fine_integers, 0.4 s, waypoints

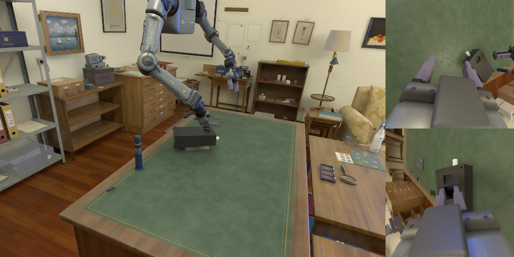R 308 -164 207, 2 69 -72, 53 -62 -58, 21. L 370 242 344, 37 -46 -81, -38 -87 32, 69. Base. Camera 742 -1447 750, -34 85 -40, 92 39 5
30773,-16415,20698,-23065,-6467,-2924,2098,37012,24240,34371,26094,-4183,6397,6936,0,0,0

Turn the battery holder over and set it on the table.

30598,-22994,13542,-27377,-3770,-1037,2802,40176,31603,34523,29771,-763,7659,6935,-2,-16,1
